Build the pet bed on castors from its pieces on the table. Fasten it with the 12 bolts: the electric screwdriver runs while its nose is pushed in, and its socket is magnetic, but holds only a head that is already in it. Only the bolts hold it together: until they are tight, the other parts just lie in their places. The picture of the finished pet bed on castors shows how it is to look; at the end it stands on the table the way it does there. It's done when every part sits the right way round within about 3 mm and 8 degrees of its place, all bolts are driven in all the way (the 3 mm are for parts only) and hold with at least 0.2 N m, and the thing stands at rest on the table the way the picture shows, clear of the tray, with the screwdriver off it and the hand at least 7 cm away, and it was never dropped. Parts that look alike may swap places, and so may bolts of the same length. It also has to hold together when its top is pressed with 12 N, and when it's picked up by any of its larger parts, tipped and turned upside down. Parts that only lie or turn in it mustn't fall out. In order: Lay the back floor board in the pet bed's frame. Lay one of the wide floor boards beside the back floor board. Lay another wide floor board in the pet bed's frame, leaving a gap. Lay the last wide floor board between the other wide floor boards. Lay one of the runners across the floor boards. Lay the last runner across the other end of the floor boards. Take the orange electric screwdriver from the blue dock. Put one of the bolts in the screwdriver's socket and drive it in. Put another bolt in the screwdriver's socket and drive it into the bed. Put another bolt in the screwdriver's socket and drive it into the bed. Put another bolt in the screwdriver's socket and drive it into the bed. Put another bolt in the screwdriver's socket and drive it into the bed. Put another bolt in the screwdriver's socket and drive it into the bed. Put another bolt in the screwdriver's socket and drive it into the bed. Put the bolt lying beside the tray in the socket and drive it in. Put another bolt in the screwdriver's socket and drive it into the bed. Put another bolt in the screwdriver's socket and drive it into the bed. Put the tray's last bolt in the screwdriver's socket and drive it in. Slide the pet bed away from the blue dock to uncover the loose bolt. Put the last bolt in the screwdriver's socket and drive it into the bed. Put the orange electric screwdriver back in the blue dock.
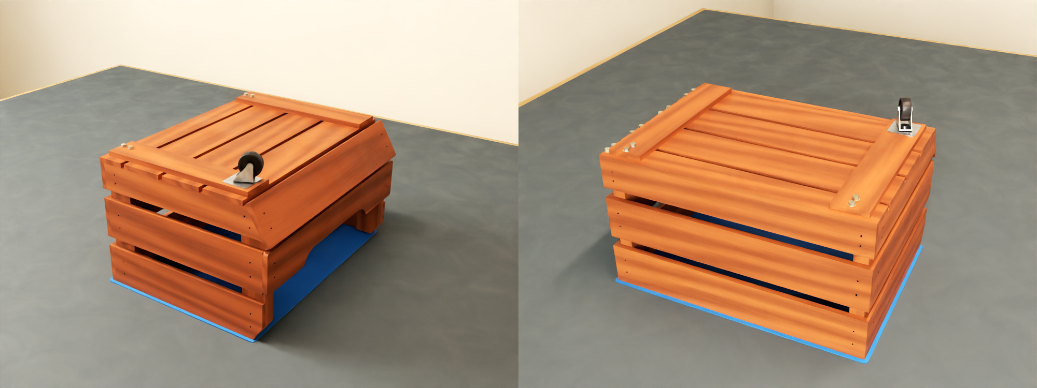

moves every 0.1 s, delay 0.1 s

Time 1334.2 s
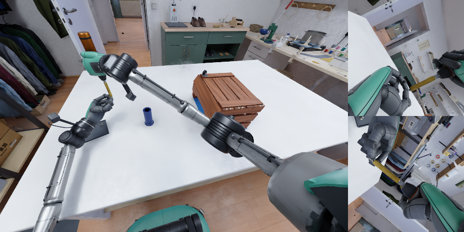C547 R431553363477512597404515475000t534564602i520539566m505537566r491534562l478532559e537570294 L435587349585475547548496412000t517460606i520448608m506455563r490457556l478459551e427603223 E486537

hold
Ri501507491
Lt502496498
hold
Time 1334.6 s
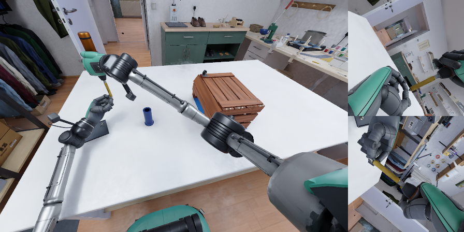C547 R431553363477512597404515475000t534564602i520539566m505537566r491534562l478532559e537570294 L435587349585475547548496412000t517460606i519448608m506455563r490457556l478459551e427603223 E486537

hold
hold
Lt501495497
hold
